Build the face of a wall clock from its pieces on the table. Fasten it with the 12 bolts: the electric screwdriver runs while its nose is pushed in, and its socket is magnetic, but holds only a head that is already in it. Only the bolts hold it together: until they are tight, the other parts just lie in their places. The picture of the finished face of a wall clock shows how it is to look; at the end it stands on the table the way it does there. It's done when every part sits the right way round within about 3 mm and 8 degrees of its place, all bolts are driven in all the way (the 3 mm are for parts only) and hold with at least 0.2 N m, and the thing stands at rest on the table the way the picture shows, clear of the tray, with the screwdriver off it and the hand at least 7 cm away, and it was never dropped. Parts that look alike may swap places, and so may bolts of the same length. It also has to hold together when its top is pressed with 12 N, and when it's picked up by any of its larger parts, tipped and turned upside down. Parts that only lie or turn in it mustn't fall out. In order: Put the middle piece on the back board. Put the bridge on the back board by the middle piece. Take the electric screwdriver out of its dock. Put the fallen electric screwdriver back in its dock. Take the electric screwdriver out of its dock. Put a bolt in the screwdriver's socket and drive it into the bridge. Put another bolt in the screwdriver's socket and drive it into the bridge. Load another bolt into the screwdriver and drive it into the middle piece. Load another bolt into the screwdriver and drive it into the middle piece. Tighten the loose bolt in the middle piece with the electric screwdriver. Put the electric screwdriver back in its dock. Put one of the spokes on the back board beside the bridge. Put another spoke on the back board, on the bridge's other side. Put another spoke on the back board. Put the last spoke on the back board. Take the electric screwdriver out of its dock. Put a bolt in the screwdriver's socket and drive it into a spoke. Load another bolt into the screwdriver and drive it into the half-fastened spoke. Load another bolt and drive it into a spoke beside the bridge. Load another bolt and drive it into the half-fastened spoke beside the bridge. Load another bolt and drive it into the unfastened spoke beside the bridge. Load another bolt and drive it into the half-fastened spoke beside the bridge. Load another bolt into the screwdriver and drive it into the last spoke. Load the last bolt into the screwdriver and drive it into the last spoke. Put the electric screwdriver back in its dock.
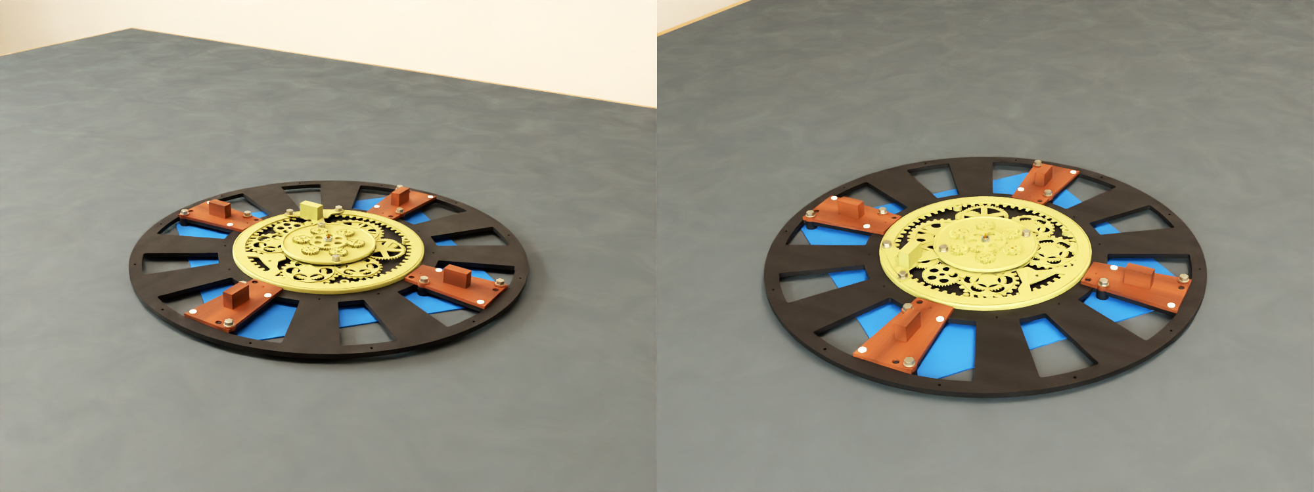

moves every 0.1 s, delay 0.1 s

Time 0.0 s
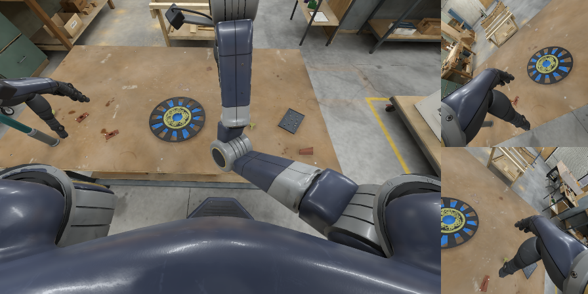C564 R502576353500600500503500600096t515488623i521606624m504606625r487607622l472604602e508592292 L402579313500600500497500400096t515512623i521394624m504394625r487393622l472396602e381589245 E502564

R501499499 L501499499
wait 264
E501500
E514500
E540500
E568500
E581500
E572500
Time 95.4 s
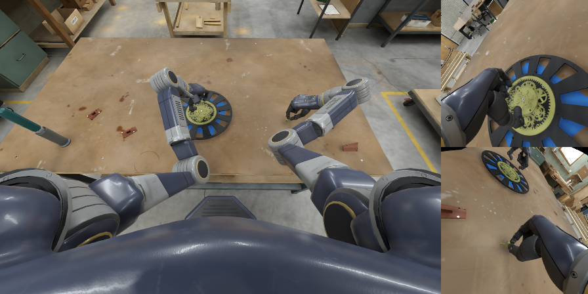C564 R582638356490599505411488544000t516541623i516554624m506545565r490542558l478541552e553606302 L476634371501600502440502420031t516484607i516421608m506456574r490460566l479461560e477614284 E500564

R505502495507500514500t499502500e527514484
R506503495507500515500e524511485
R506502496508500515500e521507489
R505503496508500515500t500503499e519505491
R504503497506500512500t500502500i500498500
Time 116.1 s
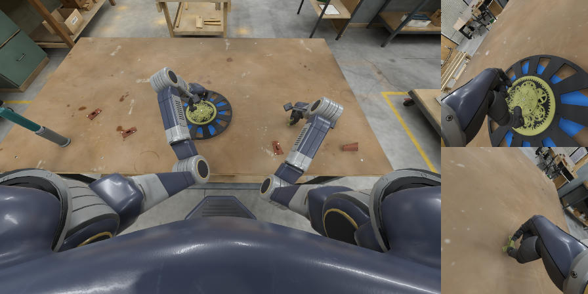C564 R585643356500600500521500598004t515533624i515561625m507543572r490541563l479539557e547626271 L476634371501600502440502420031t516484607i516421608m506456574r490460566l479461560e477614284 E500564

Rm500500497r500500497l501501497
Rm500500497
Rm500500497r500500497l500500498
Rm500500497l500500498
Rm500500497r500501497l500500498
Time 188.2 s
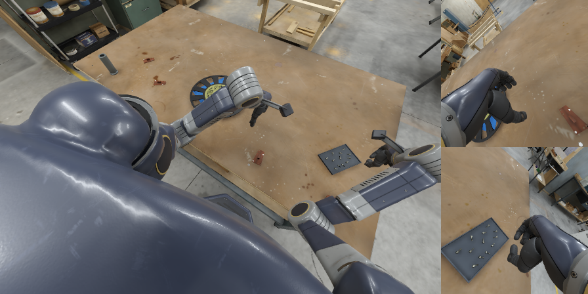C564 R638629300500600500577500564003t517534606i518561608m507543574r490540566l479539559e564621249 L535611337503600500443501418066t515494625i521413626m504413625r488412622l472410609e463615320 E535564

hold
hold
hold
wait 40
E498499
E482492
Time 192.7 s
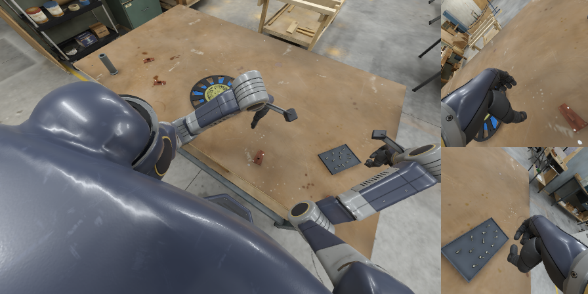C564 R638629300500600500577500564003t517534606i518561608m507543574r490540566l479539559e565621249 L536612336500600501443501418066t515494625i521413626m504413625r488412622l472410609e464614322 E535564

E455481
E431470
E426468
E443475
hold
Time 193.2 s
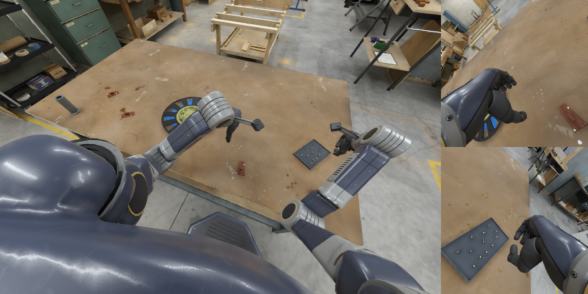C557 R615631332500600500556500583003t517534606i518561608m507543574r490540566l479539559e559622264 L508614340500600501467501406066t515494625i521413626m504413625r488412622l472410609e442616307 E519557

L500500499
hold
hold
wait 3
B498500500
B493500500
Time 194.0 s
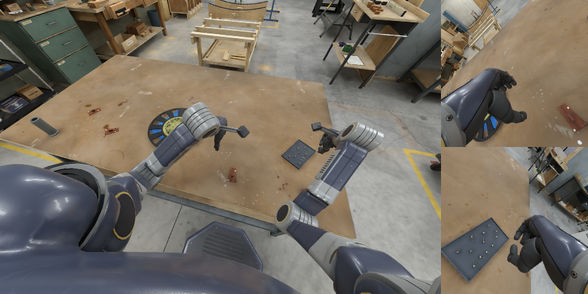C555 R607631340500600500550500587003t517534606i518561608m507543574r490540566l479539559e556623268 L500614339500600501474501403066t515494625i521413626m504413625r488412622l472410609e437616302 E515555

B484500500
L499498497500500500500 B474500500
B465500500
B458500500
B451500500
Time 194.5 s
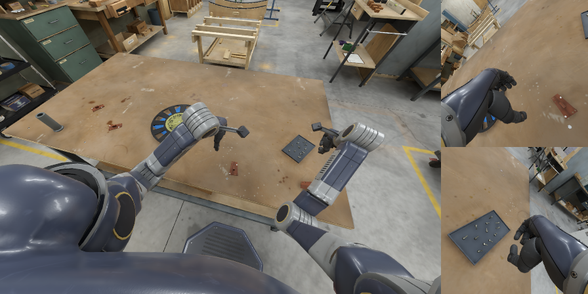C555 R607631340500600500550500587003t517534606i518561608m507543574r490540566l479539559e556623266 L499614339500600500474500403066t515494625i521413626m504412625r488412622l472410609e437616301 E515555

L500500500 B445500500
B440500500
B436500500
B433500500
B431500500
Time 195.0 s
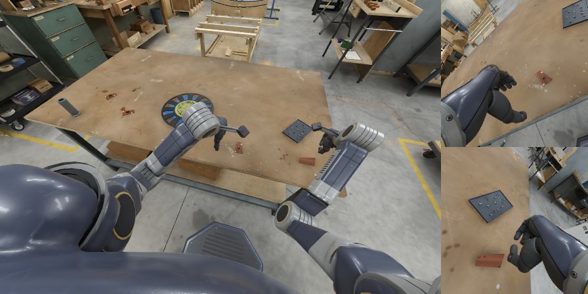C555 R607631340500600500550500587003t517534606i518561608m507543574r490540566l479539559e556623267 L499614339500600500474500403066t515494625i521413626m504412625r488412622l472410609e437616302 E515555

B431500500
B432500500
B434500500
B437500500
B442500500
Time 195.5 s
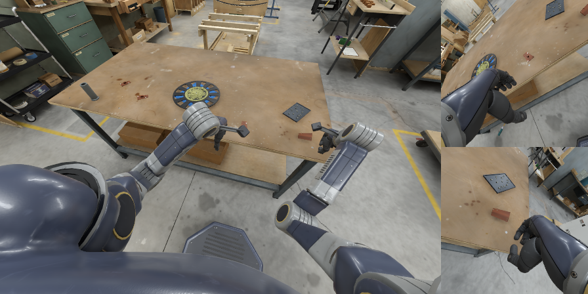C555 R607631341500600500550500587003t517534606i518561608m507543574r490540566l479539559e556623268 L500614340500600500474500403066t515494625i521413626m504412625r488412622l472410609e437616302 E515555

B448500500
B454500500
B461500500
B469500500
B478500500
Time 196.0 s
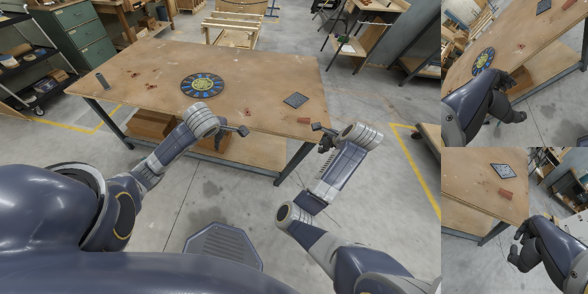C555 R607631341500600500550500587003t517534606i518561608m507543574r490540566l479539559e556623268 L500614340500600500474500403066t515494625i521413626m504412625r488412622l472410609e437616303 E515555

B487500500
B496500501
B500500508
B501500519
B500500532
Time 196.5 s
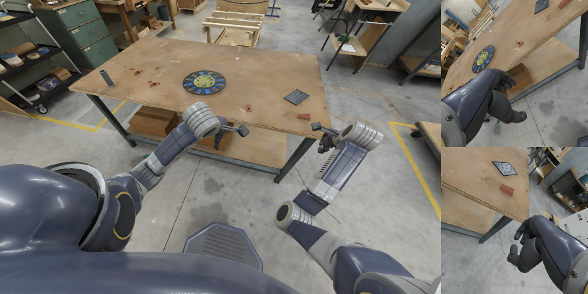C555 R607631341500600500550500587003t517534606i518561608m507543574r490540566l479539559e556623268 L500614340500600500474500403066t515494625i521413626m504412625r488412622l472410609e437616302 E515555

B500500544
B500500554
B500500561
B500500568
B500500573
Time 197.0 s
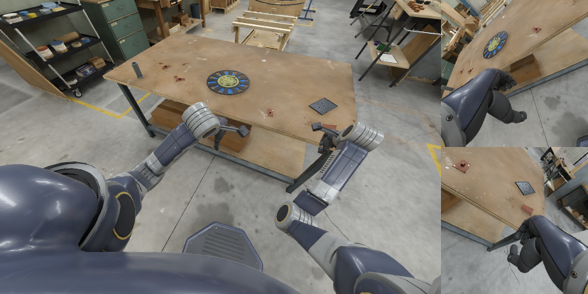C555 R607631340500600500550500587003t517534606i518561608m507543574r490540566l479539559e556623268 L500614339500600500474500403066t515494625i521413626m504412625r488412622l472410609e437616302 E515555

B500500576
B500500576
B500500574
B500500570
B500500565
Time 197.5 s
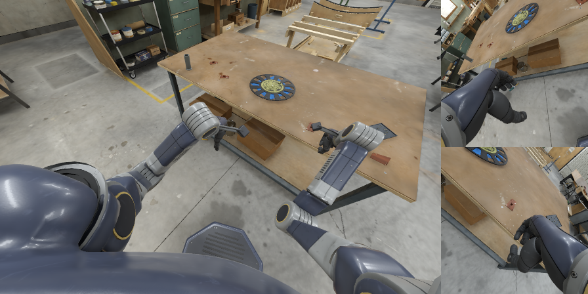C555 R607631340500600500550500587003t517534606i518561608m507543574r490540566l479539559e556623268 L500614339500600500474500403066t515494625i521413626m504412625r488412622l472410609e437616302 E515555

B500500558
B500500549
B500500538
B500500526
B500500514
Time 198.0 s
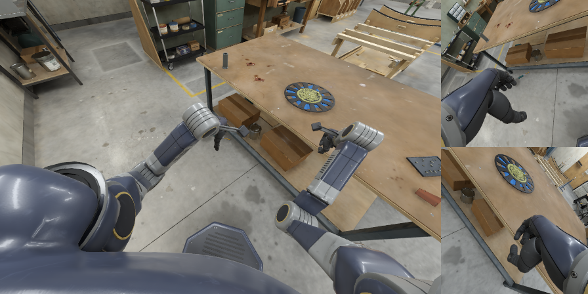C555 R607631340500600500550500587003t517534606i518561608m507543574r490540566l479539559e556623268 L500614339500600500474500403066t515494625i521413626m504412625r488412622l472410609e437616302 E515555

hold
hold
hold
hold
hold
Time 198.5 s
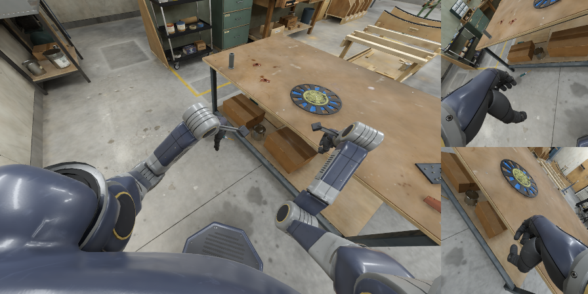C555 R607631340500600500550500587003t517534606i518561608m507543574r490540566l479539559e556623268 L500614339500600500474500403066t515494625i521413626m504412625r488412622l472410609e437616302 E515555

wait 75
Rt501499502i500501503m500500502
Rt501493508i498510511m499498510r500499505l500500501
Rt501476517i499526517m498511532r499500524l501497514
Rt500463515i502537512m497540546r498526549l499510539
Rt499467508i504528505m498560537r497554548l494544546
Rt498478500i504514500m500549516r498563526l492565525
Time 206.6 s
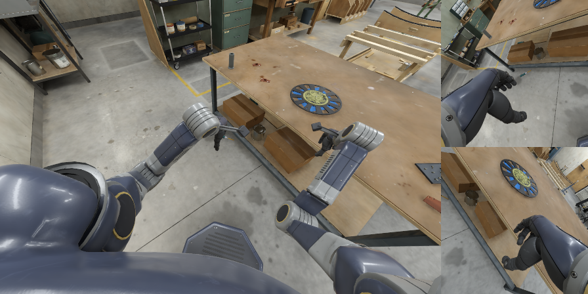C555 R607631340500600500550500587064t518503624i518595626m504568618r489552608l479541591e556623268 L500614339500600500474500403066t515494625i521413626m504412625r488412622l472410609e437616302 E515555

Rt497491499i502507499l495548503
Rt498496499m500509499r500515498l499523493
Rr500505499l500508496
R499499498t500508501i500493501m500496500r500498499l500497502
R496498494500499500500t500512501i500484501m500488500r500489500l500491504
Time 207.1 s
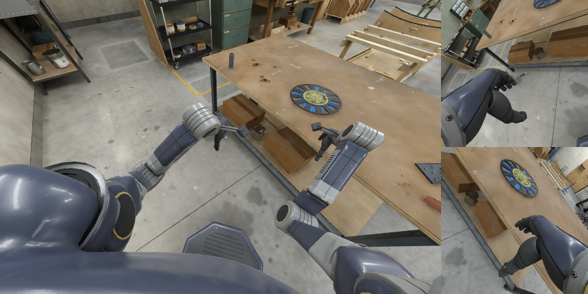C555 R607631340500600500550500587096t515488623i521605624m504606625r487605622l472603603e556623268 L500614339500600500474500403066t515494625i521413626m504412625r488412622l472410609e437616302 E515555

R492497489500498500500t500513501i500485501m500488500
R484496480500497500500t500512500i500488500m500489500r500488500l500493503
R477494471500495500500t500505500i500495500m500489500r500489500l500493502
R473492465500494500500t500506500i500496500m500495500r500496500
R472491463500494500500m500495500r500496500
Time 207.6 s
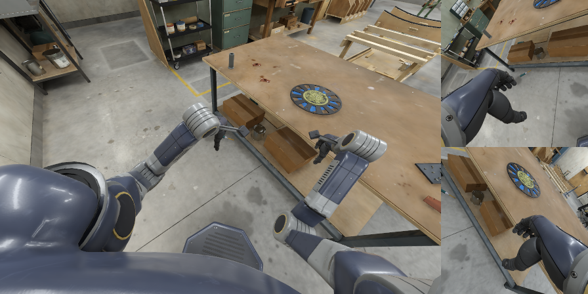C555 R599629330500600500545500590066t515505624i521586625m504587625r487587622l472588609e554626261 L500614339500600500474500403066t515494625i521413626m504412625r488412622l472410609e437616302 E515555

R471492463500494501500t500508500i500496500m500499500
R471493463500493501500t500516499i500492500m500497500
R470493463499493501500t500499500i500501500m500499500
R470492462499494500500
R472492464500494500500t500492500
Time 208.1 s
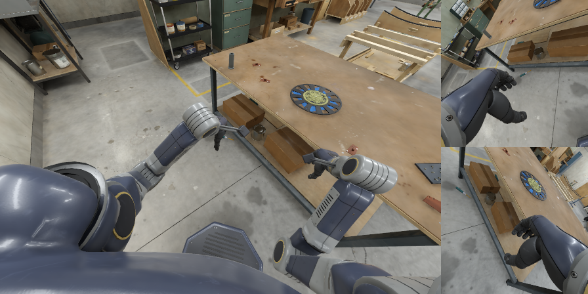C555 R583625310500600500534499594053t515514624i521582626m504584626r487585622l472587609e552632244 L500614340500600500474500403066t515494625i521413626m504412625r488412622l472410609e437616302 E515555

R475493467500494501500
R482495476499496501500
R489497485499497501500
R495499493
hold
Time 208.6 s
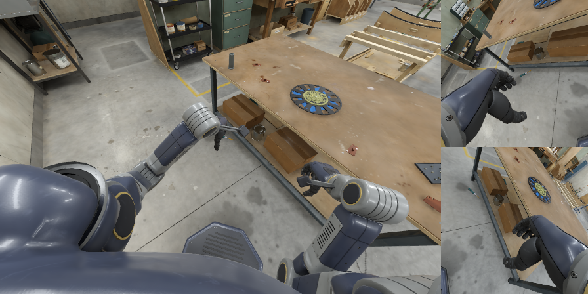C555 R574622298500600500526500597060t515509624i521584625m504584626r487585622l472587609e552633232 L500614340500600500474500403066t515494625i521413626m504412625r488412622l472410609e437616302 E515555

hold
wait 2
B502501500
B505504500
B509507500
B513511500
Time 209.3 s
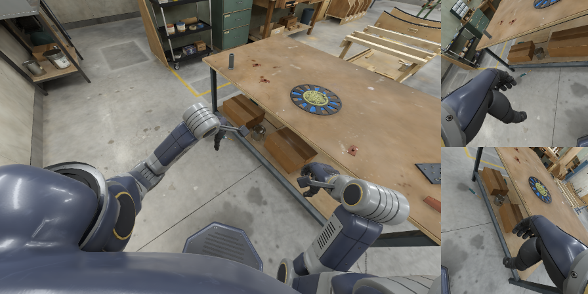C555 R573622298499600500526500597060t515509624i521584625m504584626r487585622l472587609e551633233 L499614340500600500474500403066t515494625i521413626m504412625r488412622l472410609e436616304 E515555

B517514500
B521517500
R499499499 B525520500
B529523500
B532525500
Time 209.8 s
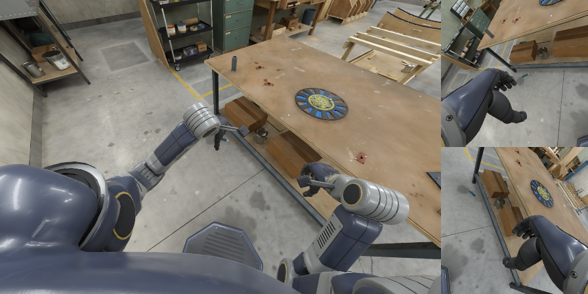C555 R573622298499600500526500597060t515509624i521584625m504584626r487585622l472587609e551633232 L500614340500600500474500403066t515494625i521413626m504412625r488412622l472410609e437616303 E515555

B536528499
B539531499
B542533500
B544535500
B547537500
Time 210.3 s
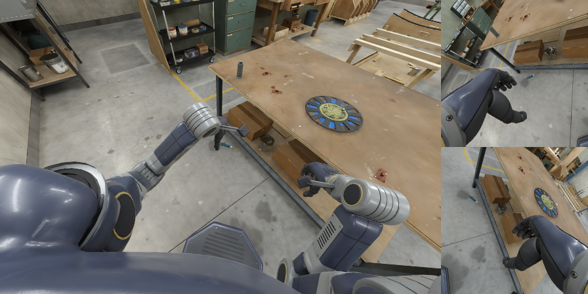C555 R573622298499600500526500597060t515509624i521584625m504584626r487585622l472587609e550633235 L500614340500600500474500403066t515494625i521413626m504412625r488412622l472410609e436616306 E515555

B549539500
B551541500
B553542499
B555543499
B556545500
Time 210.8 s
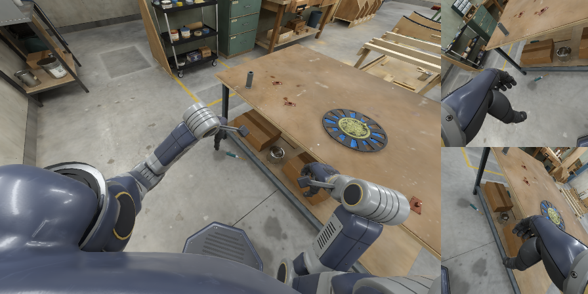C555 R574622298500600500526500597060t515509624i521584625m504584626r487585622l472587609e550633235 L500614340500600500474500403066t515494625i521413626m504412625r488412622l472410609e436616306 E515555

B557546500
B557545500
B558545499
B558546499
B557546500
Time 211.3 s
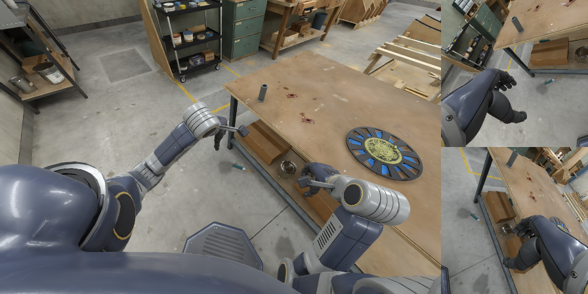C555 R574622297500600500526500597060t515509624i521584625m504584626r487585622l472587609e552633231 L500614340500600500474500403066t515494625i521413626m504412625r488412622l472410609e437616302 E515555

B557545500
B556545500
B555544500
B554543499
B552541499
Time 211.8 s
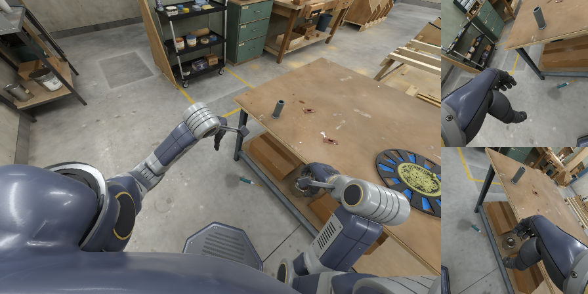C555 R573622297500600500526500597060t515509624i521584625m504584626r487585622l472587609e552633231 L500614340500600500474500403066t515494625i521413626m504412625r488412622l472410609e437616302 E515555

B550540500
B548538500
B546536500
B543534500
B540532500
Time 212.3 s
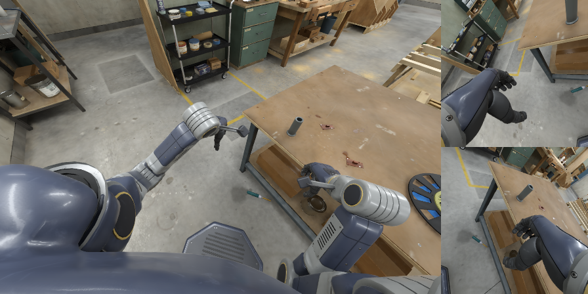C555 R574622297500600500526500597060t515509624i521584625m504584626r487585622l472587609e552633231 L500614339500600500474500403066t515494625i521413626m504412625r488412622l472410609e437616302 E515555

B536529499
B533526499
B530523500
B526521500
B522518500
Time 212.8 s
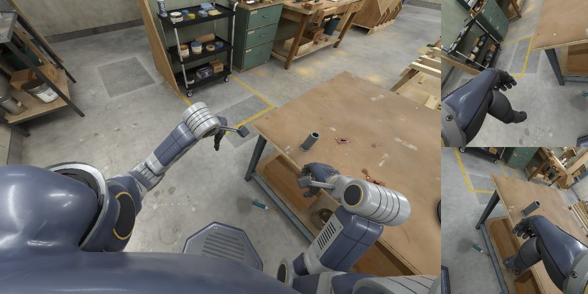C555 R574622297500600500526500597060t515509624i521584625m504584626r487585622l472587609e552633231 L500614339500600500474500403066t515494625i521413626m504412625r488412622l472410609e437616302 E515555

B519515500
B515512500
B511509500
B507505500
hold
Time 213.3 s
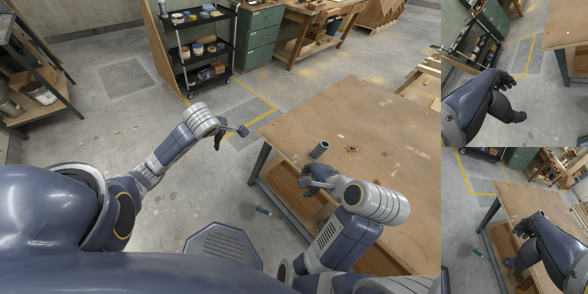C555 R573622297500600500526500597060t515509624i521584625m504584626r487585622l472587609e552633231 L500614339500600500474500403066t515494625i521413626m504412625r488412622l472410609e437616302 E515555

hold
hold
hold
hold
hold
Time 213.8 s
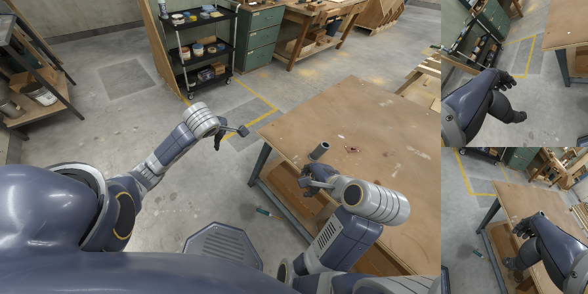C555 R573622297499600500526500597060t515509624i521584625m504584626r487585622l472587609e551633232 L500614340500600500474500403066t515494625i521413626m504412625r488412622l472410609e437616302 E515555

hold
hold
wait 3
E488503
E462507
E431513
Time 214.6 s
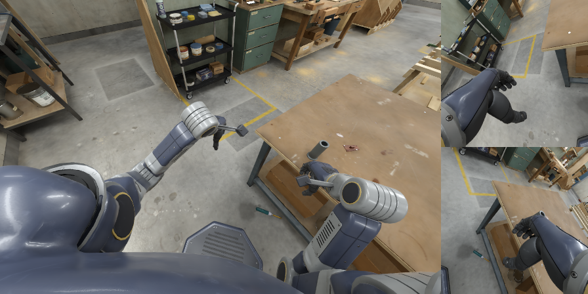C555 R572622299500600500523500597060t515509624i521584625m504584626r487585622l472587609e552633233 L497614340500600500477500403066t515494625i521413626m504412625r488412622l472410609e435616301 E513555

E410517
E410517
E433512
hold
hold
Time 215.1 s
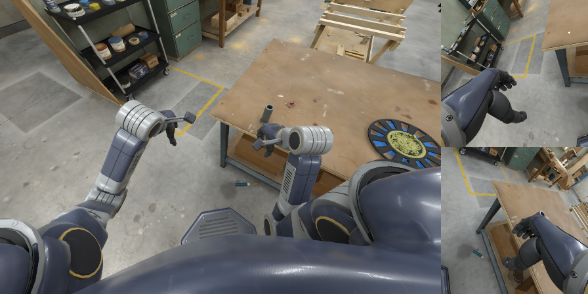C560 R539621324500600500483500598060t515509624i521584625m504584626r487585622l472587609e547632255 L454613331500600500518500402066t515494625i521413626m504412625r488412622l472410609e414615270 E490560

hold
hold
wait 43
R500501499 L500501499
R500503499e500504501 L500503499
R500506499e499508502 L500506499
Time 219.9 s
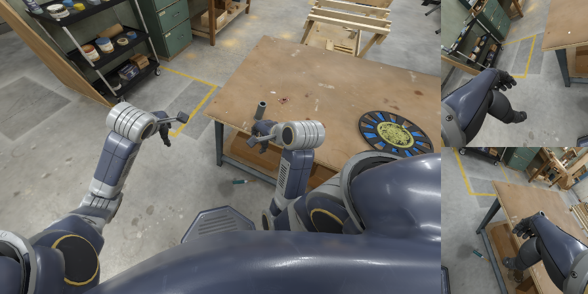C560 R536621325500600500479500598060t515509624i521584625m504584626r487585622l472587609e547632256 L451613329500600500521500402066t515494625i521413626m504412625r488412622l472410609e412616267 E488560

R501510499e499511502 L501509499e500510501
R500513499e499513501 L501513499e500513501
R500516499e499517501 L500516499e500516501
R500518499e499520502 L500518499e500519501
R500521499e499522502 L500521499e500522501
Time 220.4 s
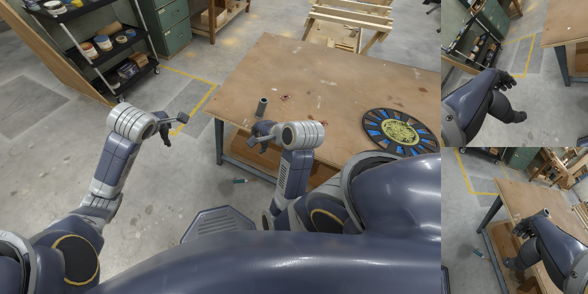C560 R536621325500600500479500598060t515509624i521584625m504584626r487585622l472587609e547631256 L451613329500600500521500402066t515494625i521413626m504412625r488412622l472410609e412615268 E488560

R500524499e499525501 L500524500e500525501
R501527499e499528501 L500527499e500528501
R501530499e499532503 L500529499e499530502
R500532499e499536505 L500531499e499534504
R500534499e499542508 L500533499e499538506
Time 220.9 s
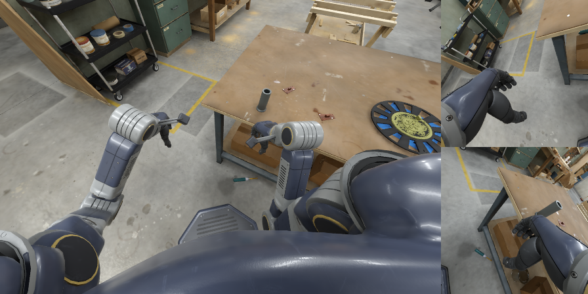C560 R536623325500600499479501598060t515509624i521584625m504584626r487585622l472587609e547631255 L451615329500600500521500402066t515494625i521413626m504412625r488412622l472410609e413616266 E488560

R500536498e499548511 L500535499e497542509
R500538498e498555514 L500537499e496546513
R500542497e498562516 L500538498e495550517
R501545497e497569518 L499539498e494555521
R499549496e498576520 L499539498e493560526
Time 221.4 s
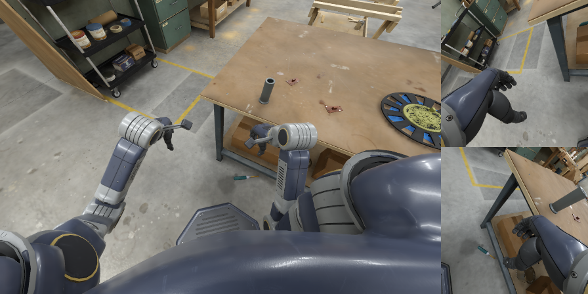C560 R537628326500600496480504598060t515509624i521584625m504584626r487585622l472587609e546631251 L451623329499600498521499402066t515494625i521413626m504412625r488412622l472410609e414620259 E488560

R497558495e500590522 L499540498e492569534
R495572494e501608525 L499541497e490582544
R494586494e502626527 L498541496e487595554
R493602494e502642527 L497540496e485608563
R493618494e502658527 L497539495e484622571
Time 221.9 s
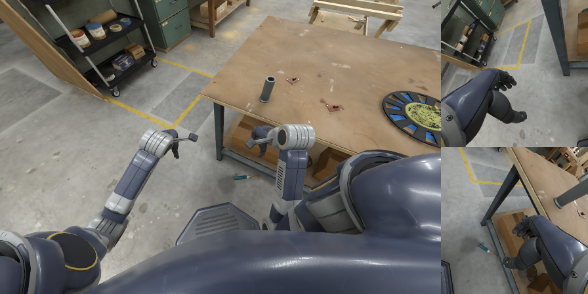C560 R538630326500600494481506598060t515509624i521584625m504584626r487585622l472587609e546631250 L452642330498600495522496403066t515494625i521413626m504412625r488412622l472410609e416624250 E488560

R494633494e502674527 L497548495e483636574
R494648494e503688527 L497564495e483651574
R494662494e503702527 L497578495e483665574
R494674494e503715527 L497591495e483677573
R494686494e503726527 L497603495e483689573
R494697494e503737527 L497613495e483700573
R494706494e503746527 L497623495e483709573
R494714494e503754527 L497631495e483717573
R494721494e503761527 L497638495e483724573
R494726494e503766527 L497643495e483729573
R494730494e503770527 L497647495e483733573
R494732494e503773527 L497649495e483735573
R494733494e503774527 L497650495e483736573
Re503774527 Le483736573
Re503774527 Le483736573
Re503774527 Le483736573
Re503774527 Le483736573
Re503774527 Le483736573
R494734494e291405512 L497651495e515513435
R494739494e291410512 L497656495
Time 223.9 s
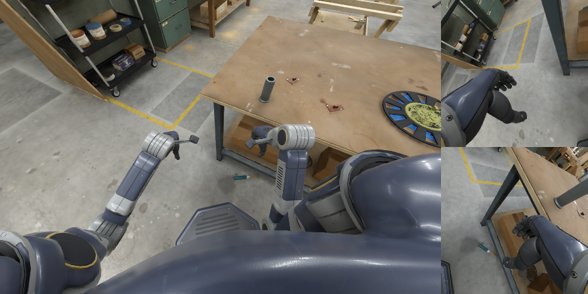C560 R538632326500600495481505598060t515509624i521584625m504584626r487585622l472587609e537630246 L451646331497600496523497403066t515494625i521413626m504412625r488412622l472410609e416625244 E488560

R486726491e326420527 L503625493e514519455
R475686480e376441535 L508570494e509522481
R468630476e425471531 L504535498e502527496
R478568487e470503515 L501527499e499530500
R496533497e493525502 L500528499e499533500
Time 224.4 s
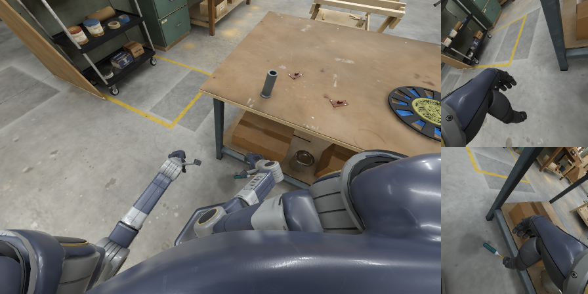C560 R537689326498600499479500598060t515509624i521584625m504584626r487585622l472587609e496609252 L451682329500600500521500402066t515494625i521413626m504412625r488412622l472410609e421627233 E488560

R501526499e497530500 L500527499e499534500
R500523499e496528501 L500523499e498532501
R500516499e495523501 L500516499e497526501
R500507499e495514501 L500507500e497518501
hold
